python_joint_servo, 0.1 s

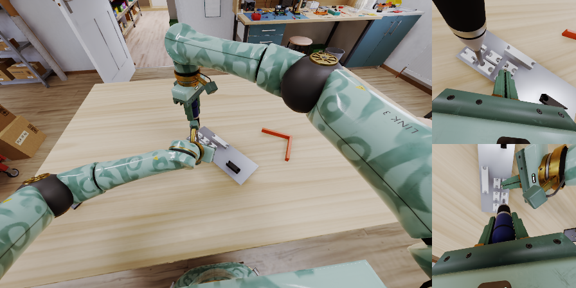R joints 103 -3 -91 51 127 -110 32, 597 18 173, 1 0 -100, -83 55 -1, 33. L joints 66 21 -83 101 39 -74 -100, 553 -18 35, 63 -33 -70, -47 -88 0, 2. Torso joints 252. Base. Camera 177 -9 520, 63 -8 -78, -12 -99 0
right.servo_j([1.799, -0.048, -1.580, 0.891, 2.212, -1.917, 0.567])
right.gripper.move(0.033)
left.servo_j([1.154, 0.372, -1.452, 1.767, 0.684, -1.284, -1.747])
left.gripper.move(0.002)
torso.move(0.252)
base.move(0.000, 0.000, 0.000)

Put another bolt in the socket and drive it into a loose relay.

right.servo_j([1.792, -0.051, -1.581, 0.882, 2.209, -1.914, 0.561])
right.gripper.move(0.023)
left.servo_j([1.154, 0.369, -1.454, 1.757, 0.688, -1.276, -1.753])
left.gripper.move(0.000)
